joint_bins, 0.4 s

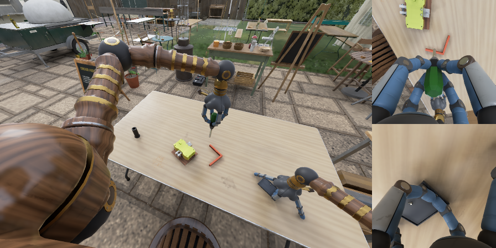R joints 74 71 -118 107 62 -71 -105, 541 -399 763, 0 0 -100, -84 54 0, 0, tips 0 -9 162, 144 0 159, 0 8 162, -144 0 159. L joints 34 106 -97 105 104 -80 -82, 646 84 1133, -2 1 -100, 87 49 -1, 25, tips 0 22 178, 22 0 179, 0 -23 178, -22 0 178. Torso joints 391. Base. Head 23 46. Camera 112 29 1636, 64 27 -72, 38 -92 0

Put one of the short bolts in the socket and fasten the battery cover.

128 128 128 128 128 128 128 0 128 129 128 120 128 133 128 128 128 136 128 133 128 128 128 128 128 128 128 13 128 128 128 128 128 128 128 128 128 128 128 128 128 128 128 128 128 128
